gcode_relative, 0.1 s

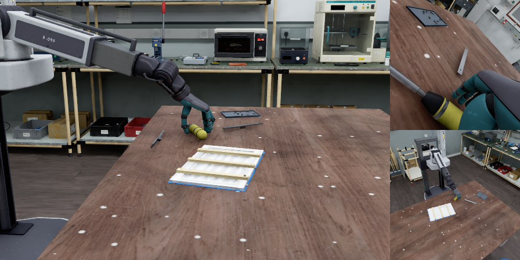R 718 -30 781, 0 0 -100, 91 42 0, 58, tips 15 11 122, 21 84 123, 4 83 123, -12 83 119, -28 84 106. Base. Camera 841 -1466 1165, -9 96 -26, 100 9 0

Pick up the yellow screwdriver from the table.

G91 G1 X0.0 Y0.0 Z0.0 A0.0 B0.0 C0.0 S53.2
M100 (thumb) 0.0 1.5 0.0
M100 (middle) 0.0 -1.7 0.0
M100 (ring) 0.0 -1.3 0.0
M100 (little) 0.0 -1.8 0.5
